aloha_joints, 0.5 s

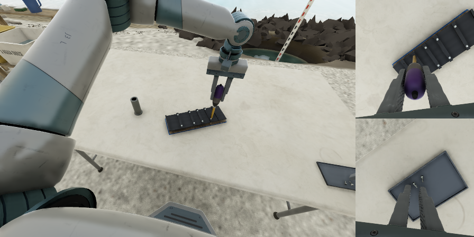R joints 60 88 -72 104 -94 79 -123, 441 -608 794, -1 0 -100, 65 76 0, 17. L joints 111 8 -109 88 110 -75 75, 607 -40 943, 3 0 -100, -1 100 0, 33. Torso joints 617. Base. Head 14 50. Camera 130 16 1337, 62 16 -77, 24 -97 0
[1.939, 0.141, -1.909, 1.538, 1.928, -1.306, 1.303, 0.26, 1.056, 1.544, -1.250, 1.820, -1.632, 1.386, -2.150, 0.13, 0.617, 0.000, 0.000, 0.000, 0.245, 0.873]

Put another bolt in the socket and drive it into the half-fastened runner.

[1.929, 0.141, -1.914, 1.543, 1.918, -1.298, 1.309, 0.00, 1.040, 1.541, -1.257, 1.827, -1.649, 1.366, -2.229, 0.13, 0.617, 0.000, 0.000, 0.000, 0.242, 0.874]
